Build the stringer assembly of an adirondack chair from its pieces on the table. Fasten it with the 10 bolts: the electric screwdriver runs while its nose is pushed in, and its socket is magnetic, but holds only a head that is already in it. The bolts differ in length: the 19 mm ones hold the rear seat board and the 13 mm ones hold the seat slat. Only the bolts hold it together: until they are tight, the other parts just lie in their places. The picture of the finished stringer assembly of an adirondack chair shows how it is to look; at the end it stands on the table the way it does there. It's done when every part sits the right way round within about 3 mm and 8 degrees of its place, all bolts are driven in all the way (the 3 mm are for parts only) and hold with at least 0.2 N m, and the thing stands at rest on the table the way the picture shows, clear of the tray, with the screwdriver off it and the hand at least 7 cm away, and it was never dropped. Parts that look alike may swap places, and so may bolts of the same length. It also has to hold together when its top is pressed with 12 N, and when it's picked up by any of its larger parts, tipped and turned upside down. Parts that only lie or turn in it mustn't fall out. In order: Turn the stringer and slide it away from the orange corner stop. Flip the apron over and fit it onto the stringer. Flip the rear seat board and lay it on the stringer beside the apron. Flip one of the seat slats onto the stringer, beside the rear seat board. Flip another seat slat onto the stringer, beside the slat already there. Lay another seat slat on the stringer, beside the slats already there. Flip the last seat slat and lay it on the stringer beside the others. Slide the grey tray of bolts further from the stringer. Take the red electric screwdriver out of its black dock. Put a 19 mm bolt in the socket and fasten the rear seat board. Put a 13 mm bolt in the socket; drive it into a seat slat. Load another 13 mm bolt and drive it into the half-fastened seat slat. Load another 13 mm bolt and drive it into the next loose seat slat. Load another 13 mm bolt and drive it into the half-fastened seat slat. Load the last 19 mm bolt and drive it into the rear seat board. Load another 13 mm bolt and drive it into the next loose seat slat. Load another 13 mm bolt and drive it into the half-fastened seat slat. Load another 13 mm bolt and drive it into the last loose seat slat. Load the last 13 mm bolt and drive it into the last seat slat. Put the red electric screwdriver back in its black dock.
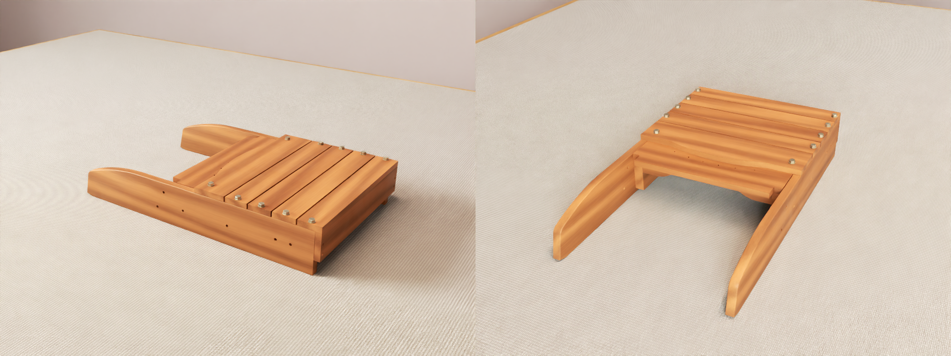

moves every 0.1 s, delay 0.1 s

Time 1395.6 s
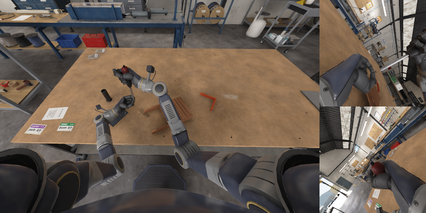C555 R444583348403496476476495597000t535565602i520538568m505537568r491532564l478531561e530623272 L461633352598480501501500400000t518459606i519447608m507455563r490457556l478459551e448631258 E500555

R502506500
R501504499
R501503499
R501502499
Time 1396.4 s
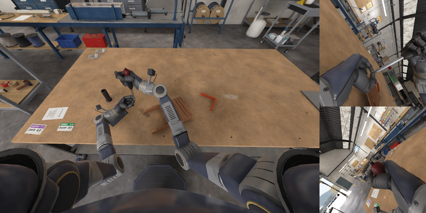C555 R444587348403496476476495597000t535565602i520538568m505537568r491532564l479531561e531624271 L461633352598480501501500400000t517459606i519447608m507455563r490457556l478459551e448631258 E500555

R499503498
R499503498
R500503498500500500500
hold
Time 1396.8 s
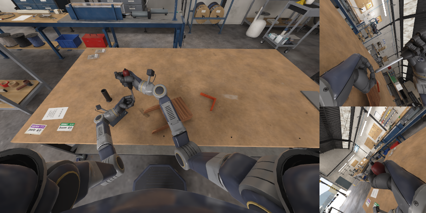C555 R444588348403497476476495597000t535566601i520538568m505537568r491532564l479531561e531624271 L461633352598480501501500400000t517459606i519447608m507455563r490457556l478459551e448631258 E500555

Rm500506489
Rt499505498r498509490
Re504500502
hold
hold
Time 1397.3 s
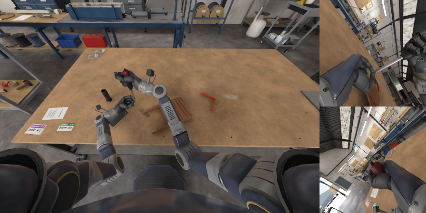C555 R444588348403497476476495597000t535565602i520538568m505537568r491532564l479531561e532624271 L461633352598480501501500400000t517459606i519447608m507455563r490457556l478459551e448631258 E500555

R501504498
R500506498l499508487
R500507498
R500506498t499505496
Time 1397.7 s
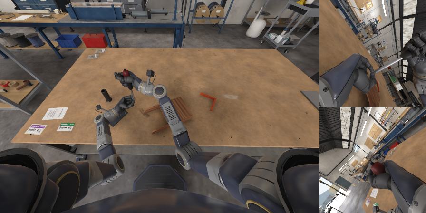C555 R444588348403497476476495597000t535565603i520538568m505537568r490532564l478531561e532624271 L461633352598480501501500400000t517459606i519447608m507455563r490457556l478459551e448631258 E500555

hold
R501503498r499510491l500509487
hold
hold
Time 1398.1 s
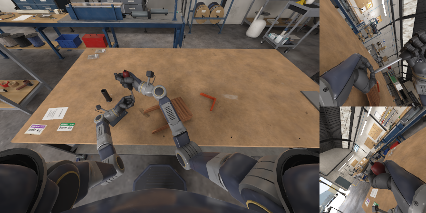C555 R443589348403498476476495597000t535566602i520538568m505537568r491532564l478530561e532624271 L461633352598480501501500400000t517459606i519447608m507455563r490457556l478459551e448631258 E500555

hold
R501503498l500509487 Li503515490
R501502498
R502500498
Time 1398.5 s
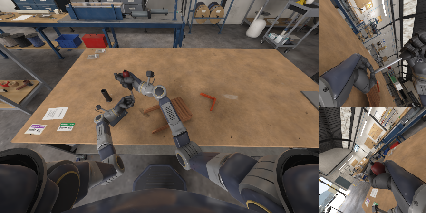C555 R443589348403498476476495597000t535566602i520538568m505537568r491532564l478531561e532624271 L461633352598480501501500400000t517459606i519447608m507455563r490457556l478459551e448631258 E500555

R503498499
R503498499
R503499499 Li503515489
hold
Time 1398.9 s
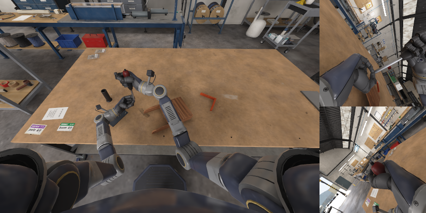C555 R444588348403497476476495597000t535566602i520538568m505537568r491532564l478531561e532624271 L461633352598480501501500400000t518459606i519447608m507455563r490457556l478459551e448631258 E500555

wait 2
Rr500509490
Lt502485491i503513491
Rt498504498 Lt502489493i502510493l500499499
Ri502508488 Lt502491495i502508495
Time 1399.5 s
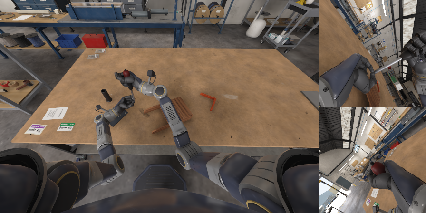C555 R444588348403497476476495597000t535566602i520538568m505537568r491532564l478531561e532624271 L461633352598480501501500400000t517459606i519447608m507455563r490457556l478459551e448631258 E500555

L501499499t501493496i501507496
L501500499t500494496i500506496
Rr499510491 L500503499t500495497i498505497
Rm500507490 L500509499i501504497
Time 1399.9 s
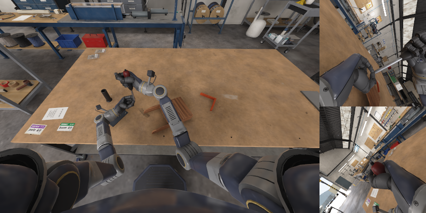C555 R444589348403497476476495597000t535565602i520538568m505537568r491532564l478531561e533624271 L461633352598480501501500400000t517459606i519447608m507455563r490457556l478458550e448631258 E500555

Rl501509487 L500512499t501496498
L501513498i501503498l500501501
Ri501508487 L501510499m500500501r500501501
Rt499505497r498509490l500509487 L501507499l501501501
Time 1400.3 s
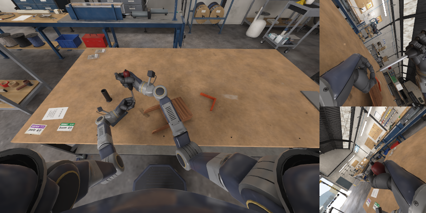C555 R444589348403496476476495597000t535565602i520538568m506537568r491532564l479531561e533624271 L461639352598480501501500400000t518458606i519448607m507455563r490457556l478458551e448631259 E500555

Lm500500502r500501502l501500501
Rm500506489 L501497499l501500501
Lm500501501
hold
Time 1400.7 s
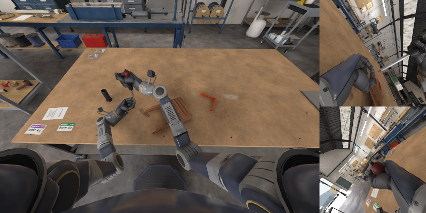C555 R444588348403496476476495597000t535565602i520538568m506537568r491532564l479531561e533624271 L461639352598480501501500400000t518458606i520448607m507455565r490458558l479459552e448631260 E500555

hold
Ll500500501
Ri501508487 L501500499m500500501
L501501499
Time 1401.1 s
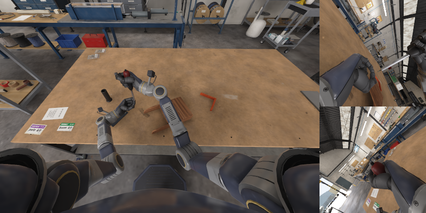C555 R444588348403496476476495597000t535565602i520538568m506537568r490532564l479531561e533624271 L461639352598480501501500400000t518458606i520448607m507456565r490458558l478459553e448631259 E500555

L501501499
Rr499510491
hold
Lr500500501
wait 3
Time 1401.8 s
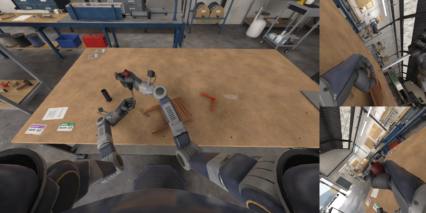C555 R444588348403496476476495597000t535565602i520538568m506537568r491532564l479531561e533624271 L461640352598480501501500400000t518458606i520448607m507456566r490458559l478459553e448631260 E500555

Rr500509490
Rm500506488l499508487
hold
hold
Rt499505496
hold
Rl500509487
Rr499509491
hold
Rl500509487
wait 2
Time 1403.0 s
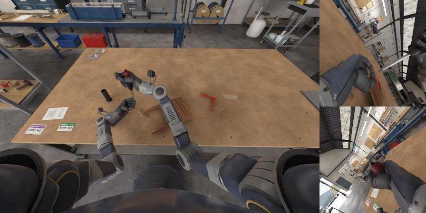C555 R444588348403496476476495597000t535566601i520538568m506537568r491532564l478531561e533624271 L461640352598480501501500400000t518458606i520448607m507456566r490458559l478459553e448631260 E500555

Rt498504498
hold
Rr498509491
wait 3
Rl501509487
hold
hold
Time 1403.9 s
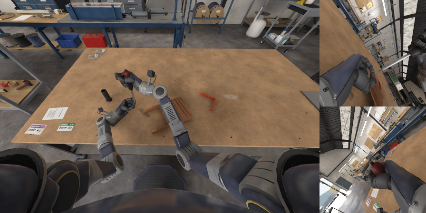C555 R444588348403496476476495597000t535565602i520538568m506537568r490532564l478531561e533624271 L461640352598480501501500400000t518458606i520448607m507456566r490458559l478459553e448631260 E500555

R501498499r499510491 L499500499
R502496498t499504497 L497500499
R504494498 L493499499
R509495497 L490499498
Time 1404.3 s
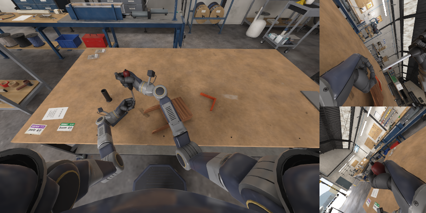C555 R444588348403496476476495597000t535565602i520538568m506537568r491532564l479531561e533624271 L460640352598480501501500400000t518458606i520448607m507456566r490458559l478459553e448631260 E500555

R518497495r500509490 L488499498500500501500
R527500494l500509487 L489499498501501503500t500498499l501501500
R536503492t499504498 L496498495501501508500
R542506490 L504499491501501515500m500500501
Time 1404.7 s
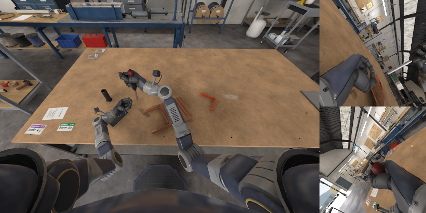C555 R451587346403496476476495597000t535565601i520538568m506537568r491532564l479531561e536626269 L455640351598481501501500400000t518458606i520448607m507456566r490458559l478459553e446630262 E500555

R544506489 L514499487501502522500t500499499i500501500m500500502r500501501l500500502
R544506489 L521498484501502528500t500502500i499497501m499500506r500502504l500500503
R544507490 L525498483501503531500t500505500i499495501m499500506r499500504l500501503
R544508490 L527499482501503532500m500500506r499500504
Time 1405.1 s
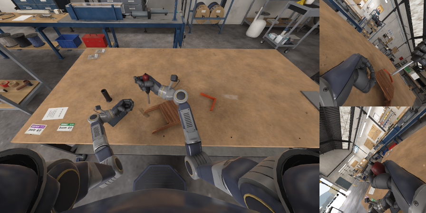C555 R470590343403496477477495597000t535565602i520538568m506537568r491532564l479531561e543630262 L460641347599513498498501400000t518459606i519448607m507456568r490459560l479460555e448632254 E500555

R544508490r499509491 L528500482502502533500t500504500i499496500r500500502l500500502
R544507490 L529500482502502533500m500500502r500500502l500500502
R544506490 L531501482500501533500i500498500r500500502
R544506490 L533504482500499533500t500501500i500499500l500500501
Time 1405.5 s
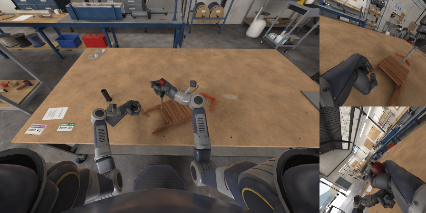C555 R489594339403496477477495597000t535565602i520538568m506537568r491532564l479531561e548632255 L471643339581559495494500400000t518464606i518442608m507456574r490459564l478460558e449633243 E500555

R543507491 L535506483500498532500r500501501l500500501
R543508491501499499500 L537508484499496532500
R542508491r498509491 L539510485499495533500
R540508491 L539510485500495533500
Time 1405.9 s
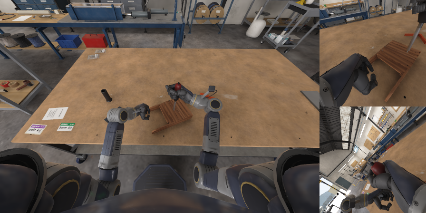C555 R508597336403497477477495597000t535565602i520538568m506537568r491532564l479531561e550633253 L485647332544590496498496400001t518464606i518442608m506456574r490460566l478460559e448633238 E500555

R532511492t499505497 L539510485500494533500
R523513494 L538511485500494533500
R514516497 L534511486500495530500
R506517498i501507486l499508488 L529512488500496525500
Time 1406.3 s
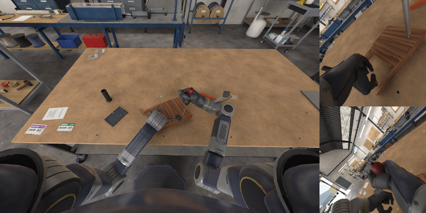C555 R522602333403497476476495597000t535565602i520538568m506537568r490532564l478531561e550633252 L501652326496600496508497400001t518464606i518442608m506456574r490460566l478460559e452632252 E500555

R500516498 L520513491500497518500
R499514498r499510491 L512513494500498511500
R498511499 L505513497500499505500
R498507499 L501512498
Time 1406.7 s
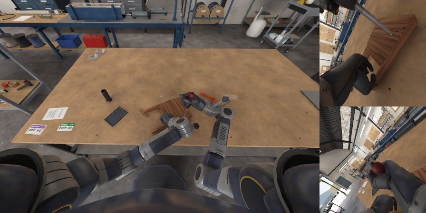C555 R524610333403497476476494597000t535565602i520538568m506537568r490532564l478531561e550633250 L509657322468594496514500401001t518464606i518442608m506456574r490460566l478460559e462629262 E500555

R499503499l500509488 L499508499
R499500499 L499505499
Ri501508487m499506489 L499502500
hold
